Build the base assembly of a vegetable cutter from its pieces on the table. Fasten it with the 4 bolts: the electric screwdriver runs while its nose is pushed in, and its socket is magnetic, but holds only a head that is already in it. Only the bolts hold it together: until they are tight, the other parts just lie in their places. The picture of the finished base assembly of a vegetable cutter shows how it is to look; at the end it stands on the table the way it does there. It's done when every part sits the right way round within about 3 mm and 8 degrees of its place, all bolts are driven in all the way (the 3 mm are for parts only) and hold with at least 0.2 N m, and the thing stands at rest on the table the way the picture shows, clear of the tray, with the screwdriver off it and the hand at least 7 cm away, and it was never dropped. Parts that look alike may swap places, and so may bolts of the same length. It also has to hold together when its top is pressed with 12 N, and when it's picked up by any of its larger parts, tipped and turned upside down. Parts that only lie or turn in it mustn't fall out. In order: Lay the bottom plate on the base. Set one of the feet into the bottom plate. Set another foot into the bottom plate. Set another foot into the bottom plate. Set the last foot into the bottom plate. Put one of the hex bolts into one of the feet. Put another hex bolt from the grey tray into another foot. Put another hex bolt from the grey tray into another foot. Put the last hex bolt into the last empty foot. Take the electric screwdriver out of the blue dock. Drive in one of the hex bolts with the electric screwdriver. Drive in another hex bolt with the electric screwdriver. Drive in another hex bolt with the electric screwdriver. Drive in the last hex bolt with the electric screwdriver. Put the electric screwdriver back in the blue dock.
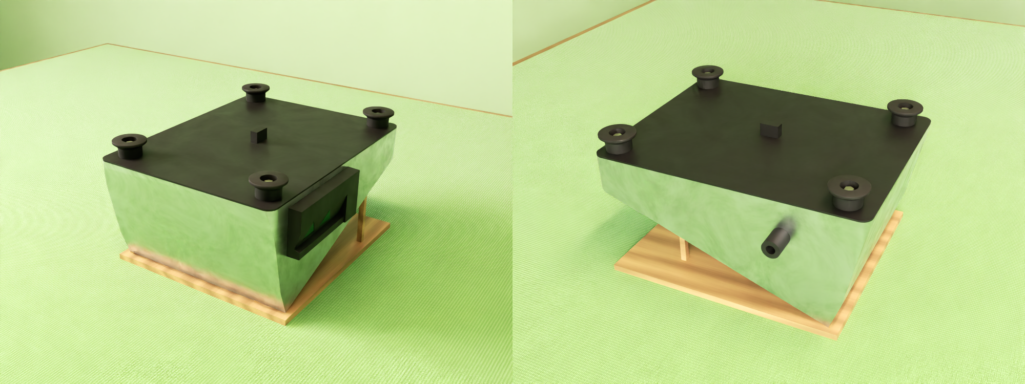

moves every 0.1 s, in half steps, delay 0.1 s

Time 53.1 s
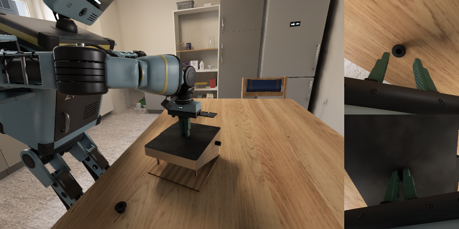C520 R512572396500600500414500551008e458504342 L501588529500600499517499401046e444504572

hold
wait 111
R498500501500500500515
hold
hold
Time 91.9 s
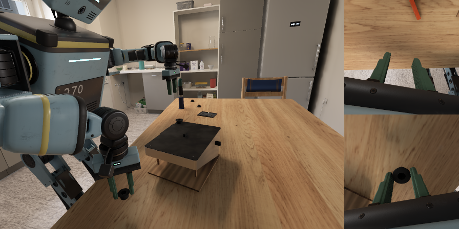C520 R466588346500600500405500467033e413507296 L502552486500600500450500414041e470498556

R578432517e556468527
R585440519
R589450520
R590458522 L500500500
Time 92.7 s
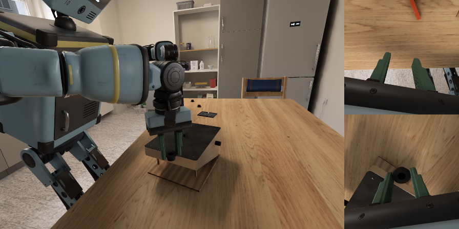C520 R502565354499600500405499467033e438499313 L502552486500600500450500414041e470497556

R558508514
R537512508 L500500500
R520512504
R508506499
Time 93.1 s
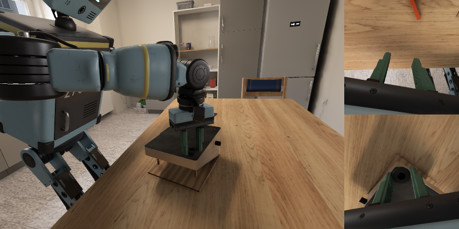C520 R516566358500600500405500467033e448501324 L502552486500600500450500414041e470497556

hold
hold
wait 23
R499502503
R500502506
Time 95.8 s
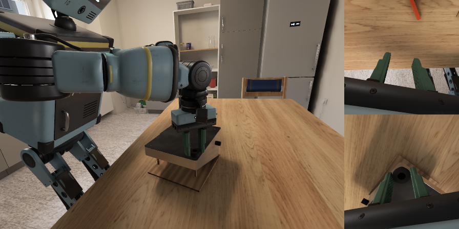C520 R516567358500600500405500467033e448501324 L502552486500600500450500414041e470497556

R499504509
R499506509
R496506508
R496506508
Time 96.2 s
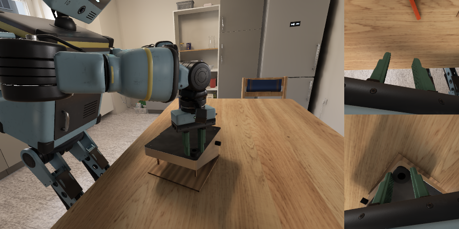C520 R516568359500600500405500467033e448502325 L502552486500600500450500414041e470497556

R499506509
R499506509
R499506509e503496503
R498506507
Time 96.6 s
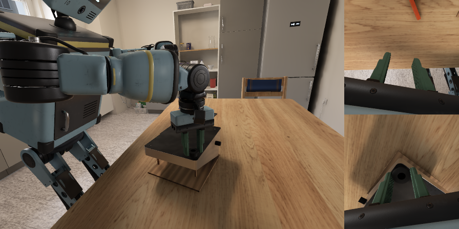C520 R516569361500600500405500467033e448502325 L502552486500600500450500414041e470498556

R499504504
R498504501
R499506498
R499506498
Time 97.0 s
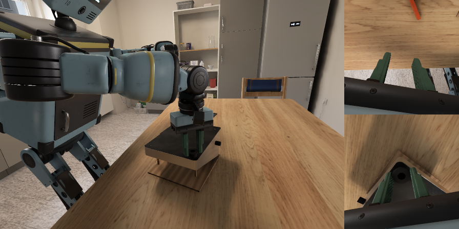C520 R515570362500600500405500467033e449502326 L502552486500600500450500414041e470498556

R500506500
R500506500
R500500500
hold
hold
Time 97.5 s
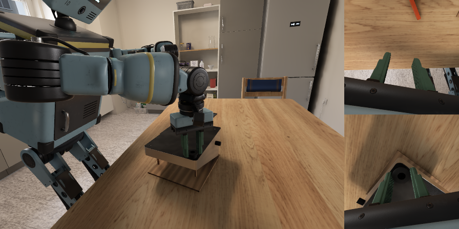C520 R515570362500600500405500467033e449502326 L502552486500600500450500414041e470498556

hold
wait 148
R501500502500500500514
R501500502500500500509
hold
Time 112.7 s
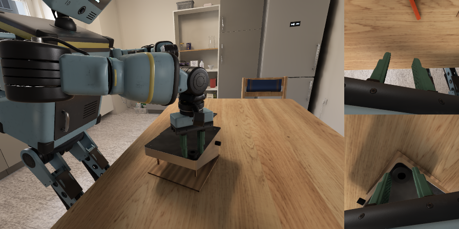C520 R515570362500600500405500467043e449502326 L502552486500600500450500414041e470498556

hold
R499498498
R497492497
R493482492500502500500
R483474482500506500500
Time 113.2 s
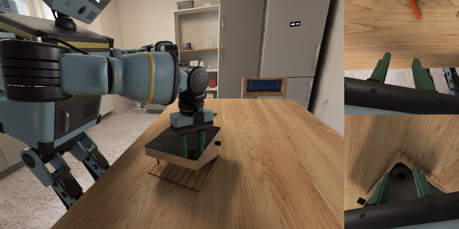C520 R515569362500600500405500467042e448501325 L502552486500600500450500414041e470498556

R469466466500510500500
R455464450500514500500
R444466437502518499500
R437470429501520502500
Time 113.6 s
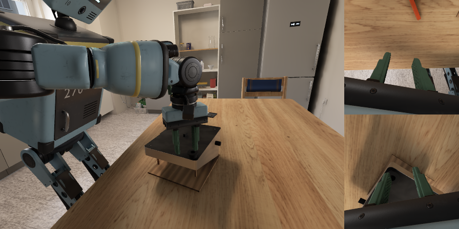C520 R509563355500600500403500474042e442498318 L502552486500600500450500414041e470498556

R432476426501520502500
R431482424500520500500
R431486422500520500500
R431488422501520502500e419490454
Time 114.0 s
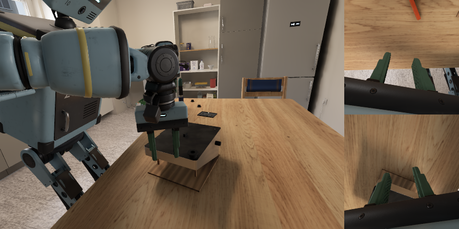C520 R493557337501600500400501491042e422496301 L502552486500600500450500414041e470498556

R431490422501520502500
R431488422500520500500
R429492423501518502500
R431490422501518502500
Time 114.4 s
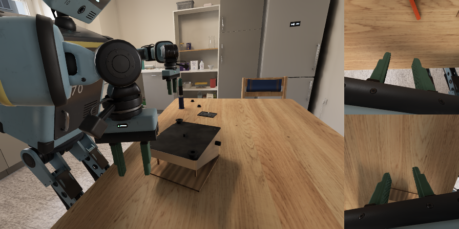C520 R478555321501600500400501506042e403495293 L502552486500600500450500414041e470497556

R431490422498520501500
R431490422498520501500
R430492425500520500500
R430494425500520500500
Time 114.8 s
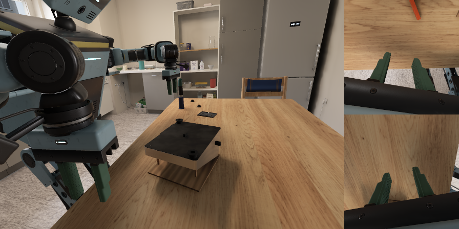C520 R463553304500600500402500520042e385497290 L502552486500600500450500414041e470497556

R433496428501518502500
R442496436501516502500
R455496450500514500500
R469498464498510501500
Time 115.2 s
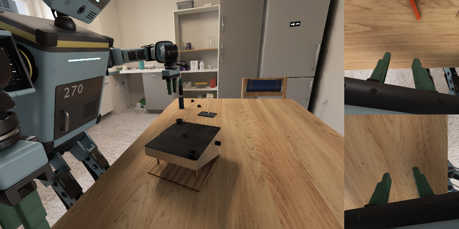C520 R450552289500600501405500532042e371498290 L502552486500600500450500414041e470497556

R482498479
R493500492500502500500
hold
R500500500
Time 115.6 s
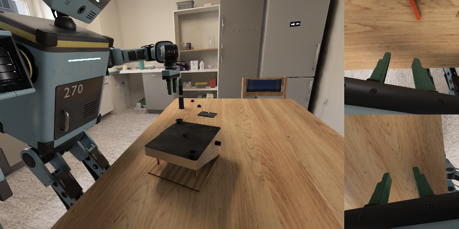C520 R446552286500600500407500536042e369499290 L502552486500600500450500414041e470497556

hold
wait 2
B500503500
B500507500
B501510500
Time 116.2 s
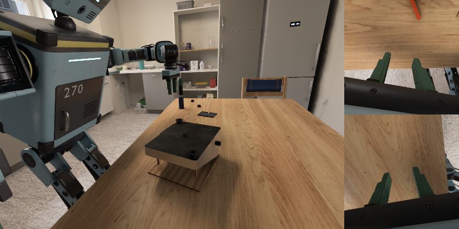C520 R447552286500600501407500536042e369499291 L502551487500600500450500414041e470497557

B501514500
B501518500
B501521500
B501524500
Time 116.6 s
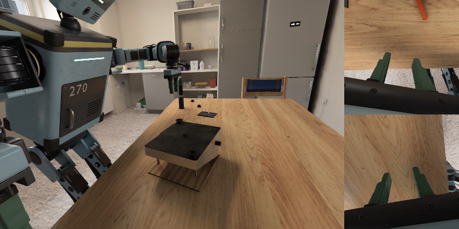C520 R449552293500600500407500536042e372499298 L505552494500600500450500414041e472497564

B501527500
B501530500
B501533500
B501534500
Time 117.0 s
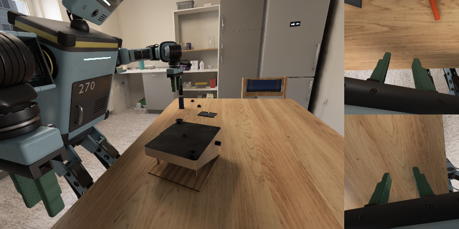C520 R453552305500600500407500536042e376499310 L508552506500600500450500414041e476497576

B502536500
B502537500
B502538500
B501539501
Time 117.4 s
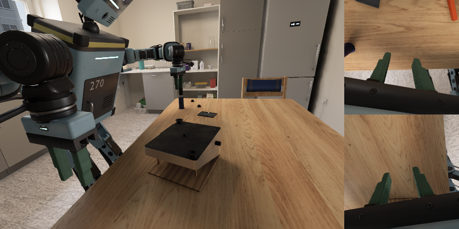C520 R458552321500600500407500536042e381499325 L513552521500600500450500414041e481497591

B501539501
B502539500
B502538500
B502538500
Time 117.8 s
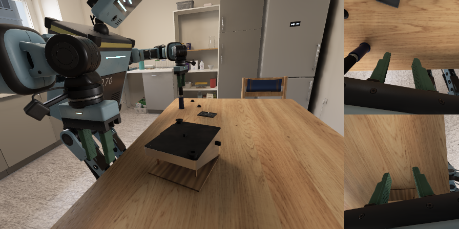C520 R463552337500600500407500536042e386499341 L519552537500600500450500414041e486497607

B501536500
B501535500
B501533500
B502530500
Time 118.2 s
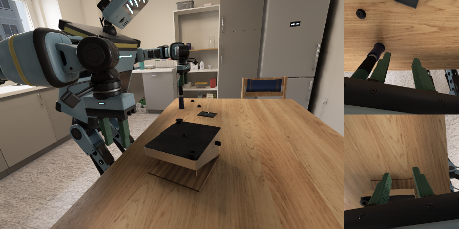C520 R468552351500600500407500536042e390499356 L523552552500600500450500414041e491497622

B502527500
B501525500
B500522500
B500518500
